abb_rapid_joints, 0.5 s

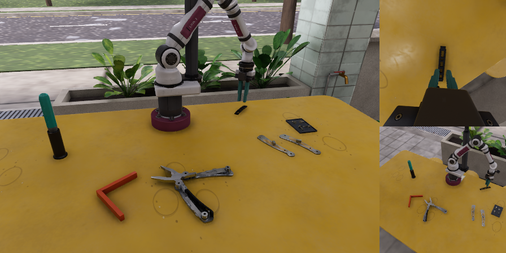R joints -103 35 113 -16 42 140, -71 348 55, 6 -5 -100, -70 -72 0, 17. Camera 1041 -95 548, -87 15 -48, 17 99 0
MoveAbsJ [-103.2,34.9,113.0,-15.6,41.6,140.4], vmax, fine, tool0;
g_MoveTo 16.9;

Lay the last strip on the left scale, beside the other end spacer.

MoveAbsJ [-104.5,35.0,119.8,-20.0,27.4,152.9], vmax, fine, tool0;
